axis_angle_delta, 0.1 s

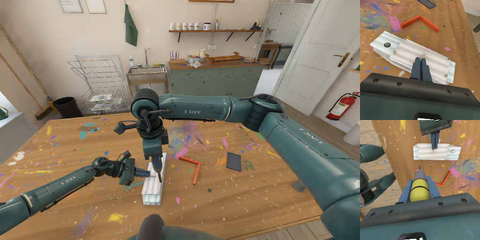R 388 15 1047, 0 -1 -100, 100 3 0, 34. L 477 80 824, 4 -82 -57, -100 -5 0, 3. Base. Camera 115 -16 1404, 79 -15 -60, -18 -98 0

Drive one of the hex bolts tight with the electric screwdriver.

right position: 0.6 4.5 -0.2; rotation: 0.30 -0.13 0.94 0.4; gripper: 0.0
left position: 0.0 0.0 0.0; gripper: 0.6
base: 0.0 0.0 0.0
